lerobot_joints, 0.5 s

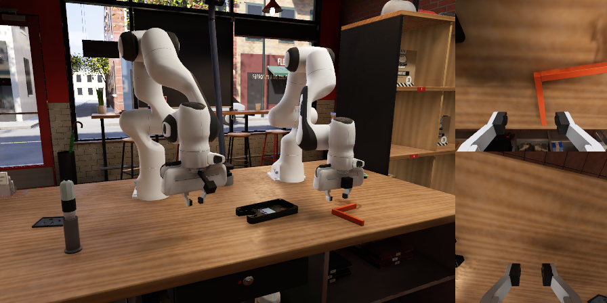R joints -15 13 20 135 -8 34 1, 570 -310 140, -1 -1 -100, 18 -98 1, 26. L joints 15 21 -1 133 1 26 13, 562 231 81, 0 0 -100, 0 100 0, 60. Camera 1410 -541 451, -91 36 -18, 37 93 0
{"right_j1.pos": -14.5, "right_j2.pos": 13.2, "right_j3.pos": 19.6, "right_j4.pos": 134.6, "right_j5.pos": -8.3, "right_j6.pos": 33.6, "right_j7.pos": 1.4, "right_grip.pos": 33, "left_j1.pos": 15.0, "left_j2.pos": 21.2, "left_j3.pos": -0.6, "left_j4.pos": 133.3, "left_j5.pos": 1.0, "left_j6.pos": 25.6, "left_j7.pos": 13.4, "left_grip.pos": 75}

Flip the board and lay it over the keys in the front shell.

{"right_j1.pos": -14.5, "right_j2.pos": 13.2, "right_j3.pos": 19.6, "right_j4.pos": 134.6, "right_j5.pos": -8.3, "right_j6.pos": 33.6, "right_j7.pos": 1.4, "right_grip.pos": 33, "left_j1.pos": 4.5, "left_j2.pos": 18.1, "left_j3.pos": -2.1, "left_j4.pos": 138.6, "left_j5.pos": 1.1, "left_j6.pos": 23.2, "left_j7.pos": -2.6, "left_grip.pos": 75}
